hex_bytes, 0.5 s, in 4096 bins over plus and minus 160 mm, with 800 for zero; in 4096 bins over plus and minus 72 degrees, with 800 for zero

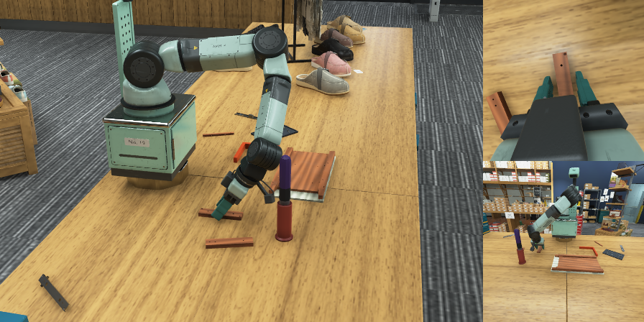R -72 881 1552, -56 82 12, 21 0 98, 47. Camera 901, -1 43 90, 100 1 0

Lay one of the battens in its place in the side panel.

7EF802812800800800ECF
